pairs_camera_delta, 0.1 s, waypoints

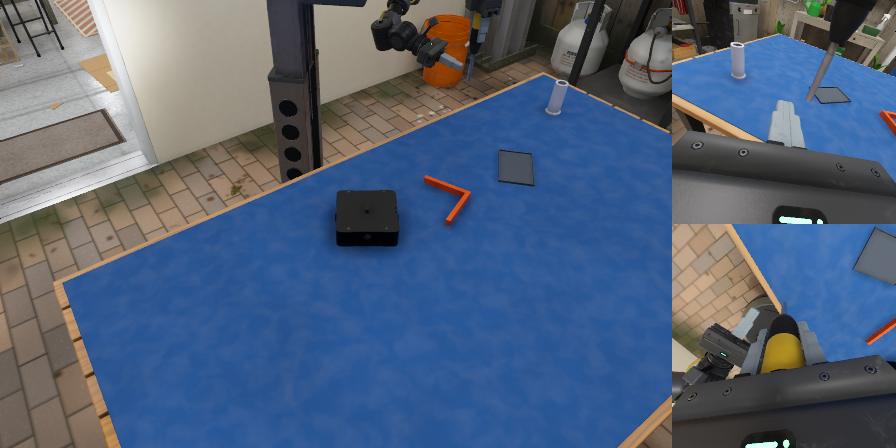R 404 -542 1407, 2 71 70, 29 67 -69, 36. L 384 -496 1544, 80 55 -25, -58 58 -58, 0. Base. Camera 873, -2 -72 -70

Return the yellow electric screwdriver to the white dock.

R: position x=-3 y=+6 z=-9 rotation rx=+0.0 ry=+0.1 rz=+0.0 grip=-36 | L: position x=-2 y=+7 z=-8 rotation rx=-0.1 ry=+0.1 rz=-0.1 grip=+1 | base forward=+60 left=+6 turn_left=+11.2
